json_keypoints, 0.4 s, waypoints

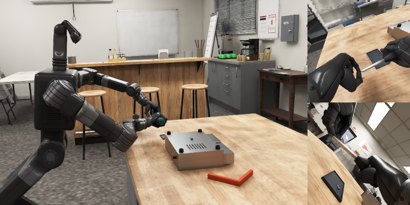R 564 168 835, 85 -1 -53, 50 35 79, 0, tips 37 65 102, 19 34 73, 6 32 73, -9 28 70, -20 27 69. L 513 310 836, 0 -38 -92, -100 0 1, 0, tips 18 -40 106, 19 -53 108, 7 -45 63, -10 -43 56, -22 -42 51. Base. Camera 179 -1571 1303, 17 97 -19, 98 -18 -4
{"right": {"points": [461.7, 169.7, 898.6, 558.5, 164.8, 827.1, 568.5, 171.7, 843.0], "thumb": [36.9, 64.8, 102.4], "index": [19.4, 34.0, 73.3], "middle": [5.6, 32.5, 73.2], "ring": [-8.6, 27.8, 70.1], "little": [-20.1, 27.2, 69.3]}, "left": {"points": [513.6, 355.7, 946.6, 503.1, 309.8, 835.8, 523.1, 309.9, 835.7], "thumb": [17.7, -40.4, 106.4], "index": [19.2, -52.5, 108.0], "middle": [6.9, -45.0, 62.5], "ring": [-10.0, -42.6, 56.0], "little": [-21.6, -41.9, 51.1]}, "base": [0.0, 0.0, 0.000]}

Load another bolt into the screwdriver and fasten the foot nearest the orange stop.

{"right": {"points": [460.9, 172.5, 898.9, 557.2, 166.7, 826.8, 567.3, 173.7, 842.6], "thumb": [33.7, 74.2, 96.8], "index": [21.4, 44.0, 53.3], "middle": [5.4, 44.4, 55.2], "ring": [-10.3, 41.9, 49.2], "little": [-23.1, 41.2, 48.3]}, "left": {"points": [513.5, 354.5, 947.4, 503.0, 308.6, 836.6, 523.0, 308.6, 836.5], "thumb": [20.6, -57.6, 95.3], "index": [23.2, -35.0, 93.1], "middle": [6.9, -45.0, 62.4], "ring": [-10.2, -42.7, 55.8], "little": [-21.2, -41.9, 51.1]}, "base": [-0.1, 0.2, 0.000]}
